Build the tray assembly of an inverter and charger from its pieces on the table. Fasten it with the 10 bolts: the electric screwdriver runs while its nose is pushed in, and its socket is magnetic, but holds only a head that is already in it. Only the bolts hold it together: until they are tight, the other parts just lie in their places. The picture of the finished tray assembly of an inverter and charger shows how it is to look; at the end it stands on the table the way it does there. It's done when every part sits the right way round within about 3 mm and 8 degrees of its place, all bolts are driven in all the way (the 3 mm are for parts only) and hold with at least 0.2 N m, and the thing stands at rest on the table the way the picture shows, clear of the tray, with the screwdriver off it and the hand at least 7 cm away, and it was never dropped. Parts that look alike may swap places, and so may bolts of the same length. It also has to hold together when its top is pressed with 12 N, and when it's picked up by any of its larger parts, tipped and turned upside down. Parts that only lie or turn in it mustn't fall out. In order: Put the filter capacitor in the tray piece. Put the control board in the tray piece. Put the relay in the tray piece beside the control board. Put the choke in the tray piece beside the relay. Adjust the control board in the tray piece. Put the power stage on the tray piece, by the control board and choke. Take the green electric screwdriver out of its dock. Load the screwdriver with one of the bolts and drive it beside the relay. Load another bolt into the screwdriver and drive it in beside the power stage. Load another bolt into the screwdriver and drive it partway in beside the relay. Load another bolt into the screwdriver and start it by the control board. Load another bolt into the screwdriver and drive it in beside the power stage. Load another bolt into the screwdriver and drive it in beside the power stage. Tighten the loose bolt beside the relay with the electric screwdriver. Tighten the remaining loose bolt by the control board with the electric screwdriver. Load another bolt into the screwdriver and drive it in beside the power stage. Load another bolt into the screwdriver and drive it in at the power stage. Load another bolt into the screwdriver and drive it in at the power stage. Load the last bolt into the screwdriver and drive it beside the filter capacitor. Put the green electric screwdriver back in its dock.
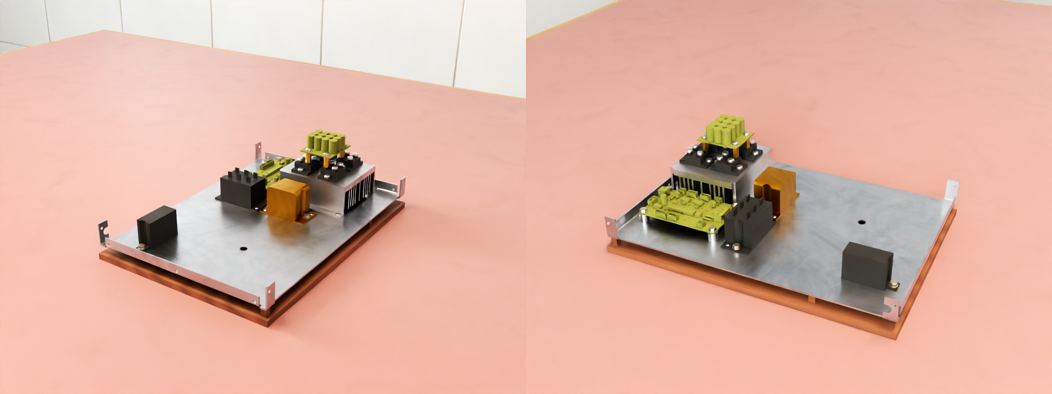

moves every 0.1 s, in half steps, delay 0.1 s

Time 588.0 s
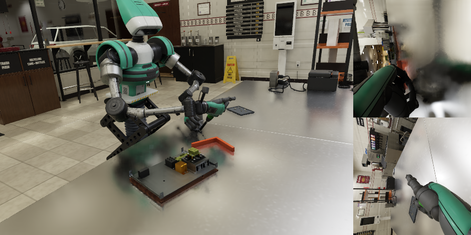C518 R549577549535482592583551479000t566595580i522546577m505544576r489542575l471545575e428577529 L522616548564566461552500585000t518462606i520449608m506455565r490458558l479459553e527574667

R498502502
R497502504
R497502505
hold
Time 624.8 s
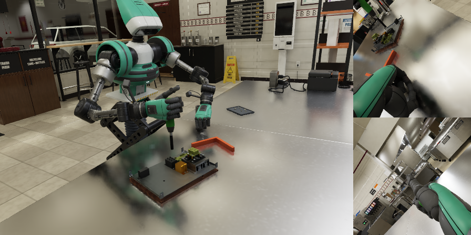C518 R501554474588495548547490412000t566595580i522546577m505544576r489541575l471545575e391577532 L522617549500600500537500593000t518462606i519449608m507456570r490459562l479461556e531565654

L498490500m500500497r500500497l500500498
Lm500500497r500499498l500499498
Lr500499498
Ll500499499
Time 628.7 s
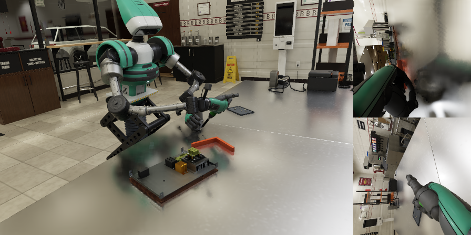C518 R552571547536479591583551478000t566595580i522546577m505544576r489541575l471545575e431574528 L523616547564566460553500585000t518461606i519449608m507455565r490458558l478459553e527574667

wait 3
R500500500
R498502502
R497506504
R499506504
R500506502
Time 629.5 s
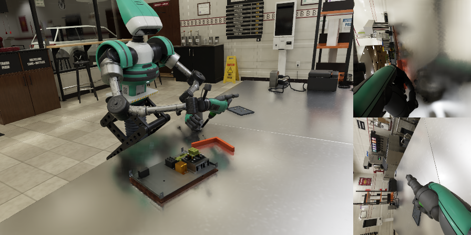C518 R552573547536479591583551478000t566595580i522546577m505544576r489541575l471545575e430575528 L523616547564566460553500585000t518461606i519449608m507455565r490458558l478459553e527574667

R497506504
R495506505
R493506505
R493506505
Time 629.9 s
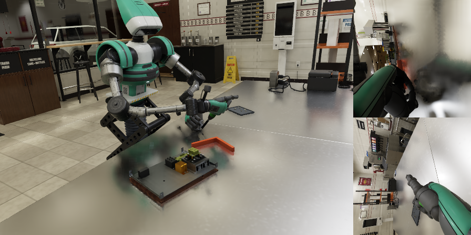C518 R551574548536479591583551478000t566595580i522546577m505544576r489541575l471545575e430576528 L523616547564566460553500585000t518461606i519449608m507455565r490458558l478459553e527574667

R492506509
R492510511
R492512511
R492512509502500500500
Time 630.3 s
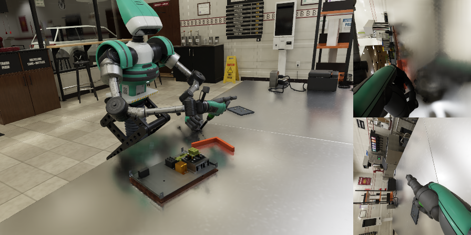C518 R550575549536480591583551478000t566595580i522546577m505544576r489541575l471545575e428576529 L523616548564566460553500585000t518461606i519449608m507455565r490458558l478459553e527574667

L500500500
R495508503
R497508504
R500506502 Lt499497499
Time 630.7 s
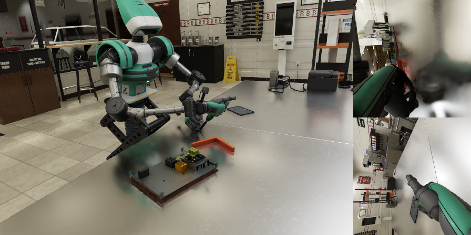C518 R549576549535480592584551479000t566595580i522546577m505544576r489541575l471545575e428577529 L523616548564566460553500585000t518461606i519449607m507455565r490458558l478459553e527574668

R502508502
hold
hold
R497504504
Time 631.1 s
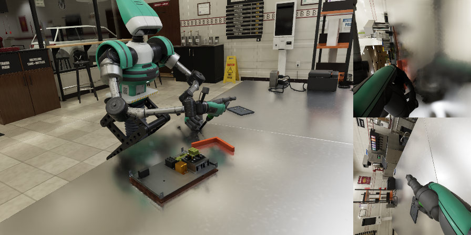C518 R550576549535480591583551479000t566595580i522546577m505544576r489541575l471545575e428577529 L522616548564566460553500585000t518461606i519449608m507455565r490458558l478459553e527574668

hold
hold
R498506502
R498504500
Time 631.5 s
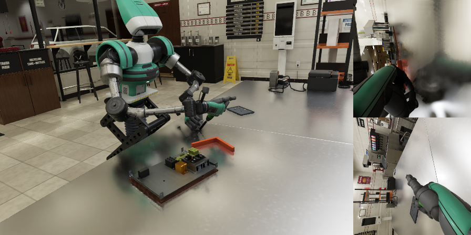C518 R549576550535480592584551479000t566595580i522546577m505544576r489541575l471545575e428576529 L522616548564566460553500585000t518461606i519449608m507455565r490458558l478459553e527574668

R503498495
R506492491
R508492491
R508486491
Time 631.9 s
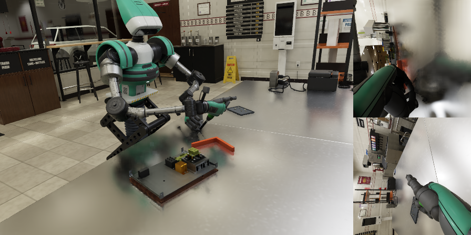C518 R550575548536479591583551479000t566595580i522546577m505544576r489541575l471545575e429576529 L523616547564565460553500585000t517461606i519449608m507455565r490458558l478459553e527574667

R508484491
R509482494
R509482494 Lt501497499
R509484496
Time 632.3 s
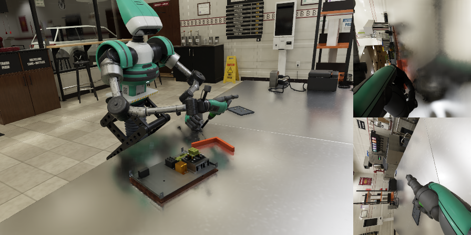C518 R552572547536479591583551479000t566595580i522546577m505544576r489541575l471545575e431575528 L523616547564566460553500585000t517460606i519450607m507455565r490458558l478459553e527574667

R505490497
hold
hold
hold
Lt501497498
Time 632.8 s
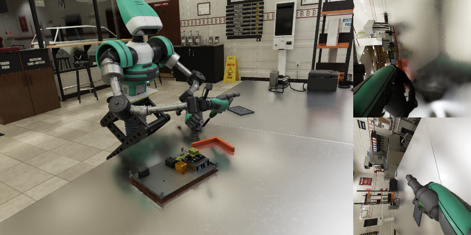C518 R553571546536479591583551479000t566595580i522546577m505544576r489541575l471545575e432575528 L523616547564566460553500585000t517460606i519450607m507455565r490458558l478459553e527574667

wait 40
R500496500 L500498502t501497499
R502492498 L497492504t501499499i500500499m500501503r500500502l500500501
R502484492498502500500 L499480506500498502500t501501500i500496500r499500504l501502503
R496472481494506499500 L503460513501496506500t500505501i499492501m499501508r500500504l500501503
R484462466491512496500 L512446523500492512500t500503501i499494501r500500503
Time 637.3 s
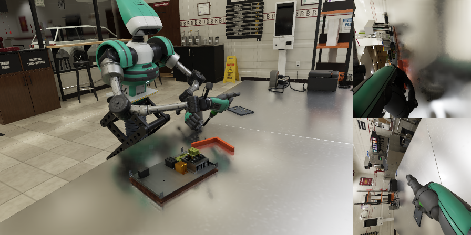C518 R553568544538480590583550477000t566595580i522546577m505544576r489541575l471545575e432574527 L523612549563567461551501586000t518461606i519446607m507457569r490458562l479461556e528573669

R469456453487516491500e454482474 L524432533496488518500t500504500i499495500m500500505r500500502l500500502
R455458440484520491500 L538430546497482524500t500503500i499497500r500500502
R445464428482522488500 L552438557496480528500l500500502
R438472422482522488500 L560452567498478528500t500502500i500498500r500501501
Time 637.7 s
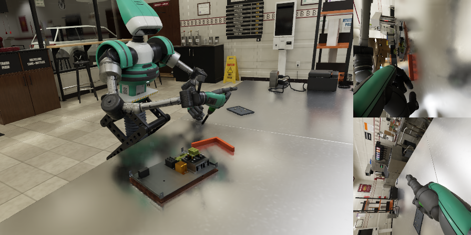C518 R547561534547485587582542462000t566595580i522546577m505544576r489541575l471545575e420570522 L528600556557574465543509590001t517465606i518441608m507457574r490458564l478461558e533567678

R437476420484522489500 L567462575498478528500i500499500r500501501l500500501e517460575
R437476418484522489500 L568468577498476528500i500499500
R435480419484522489500 L572476578500476529500r500501501l501500501
R432482421484522489500e438490504 L572482578500476529500t500501500
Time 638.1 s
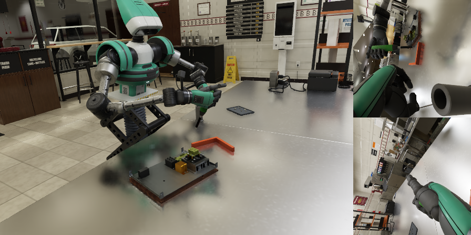C518 R535556516560490580578530445000t566595580i522546577m505544576r489541575l471545575e406568521 L541593572546584472525518595003t517466606i518440608m507457574r490459565l478461559e535559694

R431486419484522489500 L570486575501476527500
R433488417482522488500 L568492577503474525500i500499500
R433492417482522488500 L570498577503474525500
R435492419482522488500 L572500580503474525500
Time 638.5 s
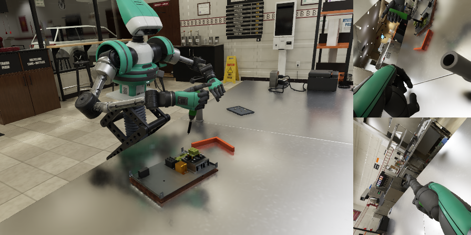C518 R521554499571494570570515430000t566595580i522546577m505544576r489541575l471545575e396569523 L555591589534592480503520598004t517467606i518439608m507457574r490460566l479461560e532551708

R432494421482524488500e472518525 L573506582505474524500
R434496423482524486500 L573512582507472524500
R438502432482524486500 L570518579507472524500
R446504444484522489500e494528529 L567524575508472522500t500501500
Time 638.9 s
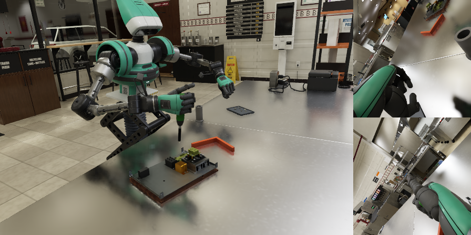C518 R508553482582495557557500418000t566595580i522546577m505544576r489541575l471545575e392574529 L569593606520597488481516597004t517467606i518439608m507457574r490460566l479461560e529545716

R463506462487518491500 L565538572510472520500
R478504479491512494500 L560548565510472520500
R491502492 L549554553509474518500
L535550540507480514500
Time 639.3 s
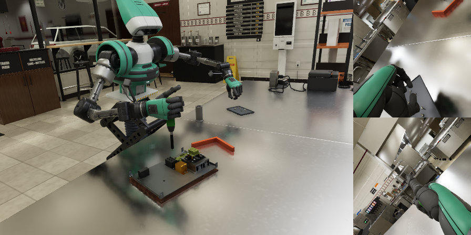C518 R501554474588494548547489412000t566595580i522546577m505544576r489541575l471545575e391577533 L582603622505600497458505591005t517468606i518439608m507457574r490460566l479461560e528545718

L520538524506486509500e504502493
L509524514505492505500
R498498500500500500500 L503510505
L500504502
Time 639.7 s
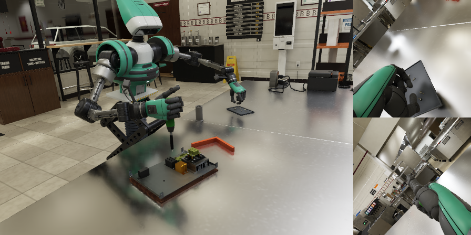C518 R501554474588494548547490412000t566595580i522546577m505544576r489541575l471545575e392577533 L585609626500600500452500588005t517468606i518439608m507457574r490460566l479461560e529545717

L500500500500500500500
hold
R500498502
hold
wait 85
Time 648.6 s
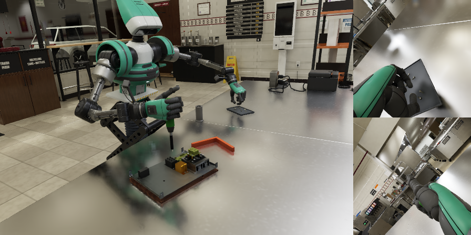C518 R501554474588494548547490412000t566595580i522546577m505544576r489541575l471545575e392577533 L585609626500600500452500588005t517468606i518439608m507457574r490460566l479461560e529545716

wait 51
R500502500
R500508502
R500510502
R500510502
R500510500498500502500
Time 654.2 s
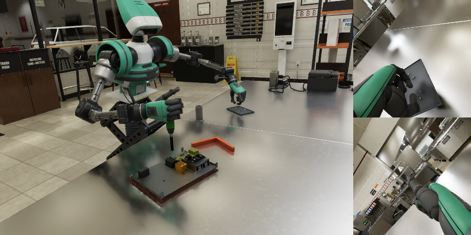C518 R501556474588494548547490412000t566595580i522546577m505544576r489541575l471545575e392578534 L585609626500600500452500588005t517468606i518439608m507457574r490460566l479461560e529545716

R500510500
R500510502
R500510502
R500510502
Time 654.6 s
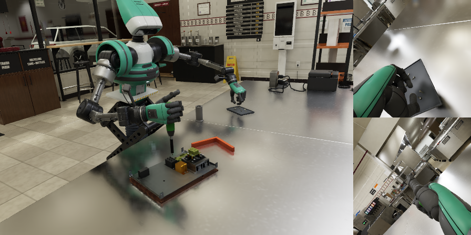C518 R501559474588494548547489412000t566595580i522546577m505544576r489541575l471545575e393579535 L585609626500600500452500588005t517468606i518439608m507457574r490460566l479461560e529545716

R500508500
R500510500
R500510500
R500508500
